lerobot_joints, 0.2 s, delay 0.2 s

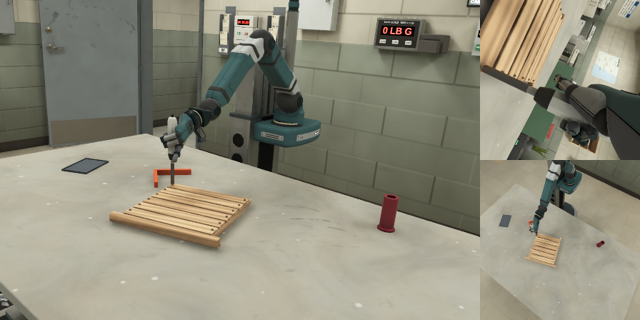R joints 89 41 93 -27 -74, 45 -749 157, -57 -73 -39, 78 -63 5, 0, tips 66 96 79, 21 32 70, 5 34 58. Torso joints 508. Base. Camera 977 -1580 501, -57 77 -29, 79 60 6
{"j1.pos": 89.0, "j2.pos": 40.6, "j3.pos": 93.0, "j4.pos": -27.3, "j5.pos": -73.7, "grip.pos": 0, "thumb_x.pos": 65.8, "thumb_y.pos": 95.5, "thumb_z.pos": 78.8, "index_x.pos": 21.3, "index_y.pos": 32.0, "index_z.pos": 69.8, "middle_x.pos": 5.2, "middle_y.pos": 33.5, "middle_z.pos": 58.4, "t1.pos": 507.7, "forward.pos": 0.0, "left.pos": 0.0, "turn_left.pos": 0.0}

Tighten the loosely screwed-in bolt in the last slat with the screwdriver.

{"j1.pos": 89.0, "j2.pos": 40.5, "j3.pos": 93.0, "j4.pos": -27.0, "j5.pos": -73.5, "grip.pos": 0, "thumb_x.pos": 64.2, "thumb_y.pos": 95.6, "thumb_z.pos": 80.4, "index_x.pos": 21.5, "index_y.pos": 34.7, "index_z.pos": 62.9, "middle_x.pos": 5.3, "middle_y.pos": 38.4, "middle_z.pos": 54.7, "t1.pos": 507.8, "forward.pos": 0.0, "left.pos": 0.0, "turn_left.pos": 0.0}
